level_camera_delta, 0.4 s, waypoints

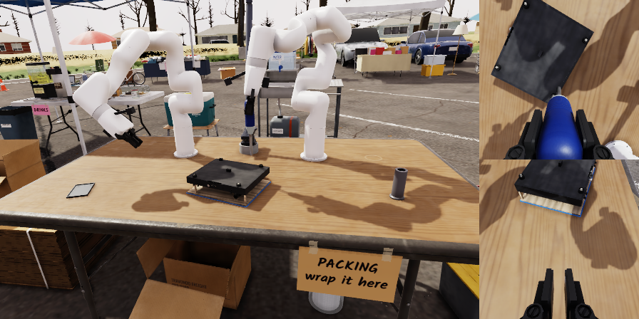R -436 336 1121, 70 71 -12, -18 1 -98, 12. L 27 217 1102, -20 98 0, 0 0 100, 36. Camera 524, -2 36 93, 100 5 0

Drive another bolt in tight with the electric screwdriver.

R500500500 L431495540500535500464
